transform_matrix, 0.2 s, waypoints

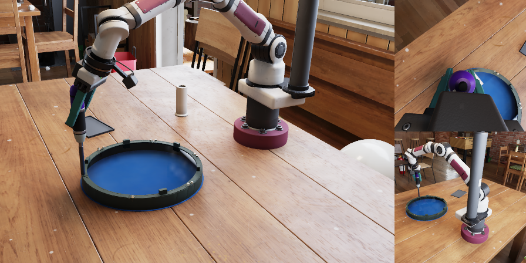R 579 51 187, 32 -30 -90, -69 -72 0, 30. Camera 787 1018 585, -44 -80 -41, -88 47 3
matrix: 0.648 -0.693 0.316 0.579 -0.623 -0.721 -0.303 0.051 0.438 -0.001 -0.899 0.187; gripper: 0.030

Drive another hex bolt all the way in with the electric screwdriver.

matrix: 0.650 -0.694 0.309 0.578 -0.626 -0.720 -0.301 0.051 0.431 0.002 -0.902 0.187; gripper: 0.000
